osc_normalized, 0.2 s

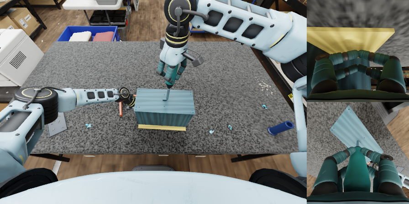R 439 -62 1108, 0 -1 -100, -71 70 0, 9, tips 21 -12 129, 19 13 129, -19 7 128, -19 -9 128. L 463 13 780, -4 -67 -74, 100 -5 0, 0, tips 19 7 108, 19 -5 107, -19 -6 108, -19 6 108. Base. Head 0 58. Camera 124 0 1438, 53 0 -85, 0 -100 0

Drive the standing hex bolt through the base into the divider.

[0.002, -0.001, 0.023, 0.000, 0.000, 0.000, 1.00, 0.000, 0.000, 0.000, 0.000, 0.000, 0.000, 0.000, 0.000, 0.000, 0.000, 0.000, 0.000, 0.000, 0.000, 0.000, 0.000, 0.000, 0.000, 1.00, 0.000, 0.000, 0.000, 0.000, 0.000, 0.000, 0.000, 0.000, 0.000, 0.000, 0.000, 0.000, 0.000, 0.000, 0.000, 0.000, 0.000]
